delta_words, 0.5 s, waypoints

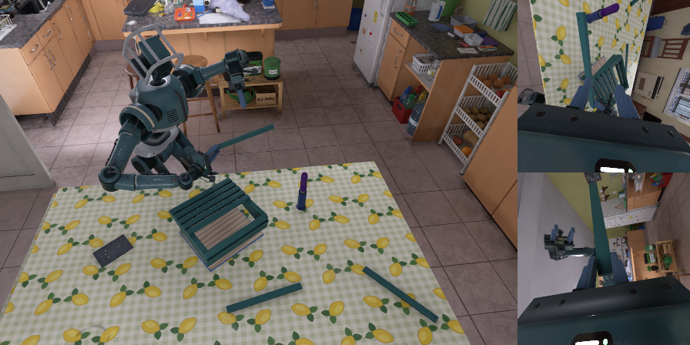R -212 991 1178, 56 -16 81, 11 99 12, 25. L -82 829 1293, 21 76 -61, -5 -62 -79, 44. Base. Camera 1283, -1 70 72, 100 2 0

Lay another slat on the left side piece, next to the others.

R left 41 up 71 away 32 tipaway 38 ccw 4 tipleft 1 close 25 L right 0 tipaway 0 B500500500
